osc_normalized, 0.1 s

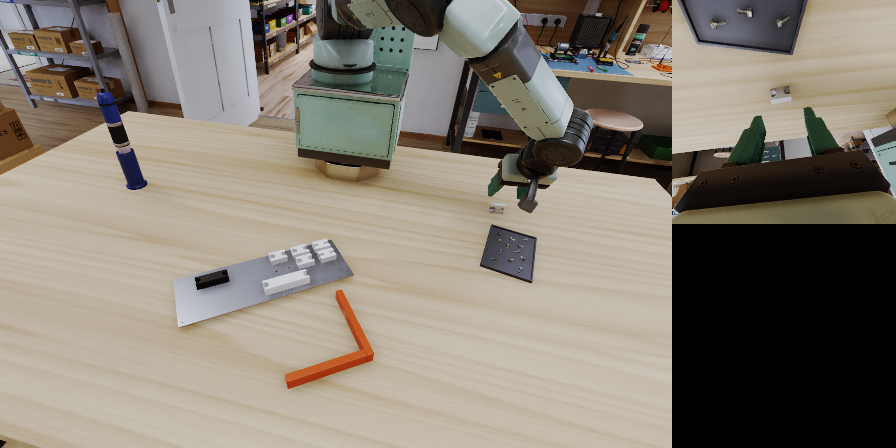R 147 392 831, -57 -6 -82, 10 -99 0, 53. Camera 897 160 1247, -77 -16 -61, -23 97 3

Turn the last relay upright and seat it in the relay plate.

[0.001, -0.001, -0.029, 0.004, -0.009, -0.006, -0.13]
